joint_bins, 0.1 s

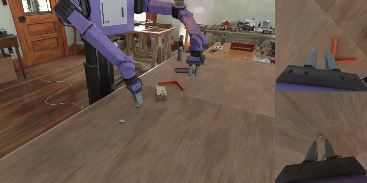R joints 96 31 40 87 -56 -33 -31, 520 -160 39, 8 30 -95, -97 25 0, 26. L joints 86 36 67 72 74 76 -31, 582 240 94, 0 -1 -100, -71 -71 1, 29. Torso joints 817. Base. Camera 1161 -746 524, -66 60 -45, 67 74 0

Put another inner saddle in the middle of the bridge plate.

127 128 129 127 129 127 125 70 128 128 128 128 128 128 128 78 128 128 128 128
